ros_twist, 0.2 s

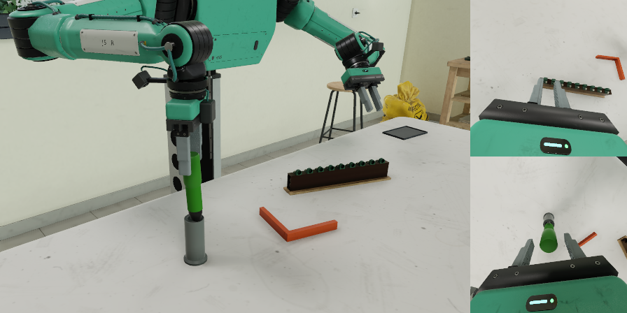R 572 -495 214, 0 0 -100, -63 78 0, 64. L 540 163 200, 66 -26 -71, -36 -93 0, 23. Base. Camera 1161 -896 500, -70 61 -36, 65 76 0

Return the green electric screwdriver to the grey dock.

right_twist: {linear: {x: 0.002, y: 0.000, z: 0.101}, angular: {x: 0.00, y: 0.00, z: 0.00}}
right_gripper: {position: 0.064}
left_twist: {linear: {x: 0.000, y: 0.000, z: 0.000}, angular: {x: 0.00, y: 0.00, z: 0.00}}
left_gripper: {position: 0.023}
cmd_vel: {linear: {x: 0.000, y: 0.000}, angular: {z: 0.00}}
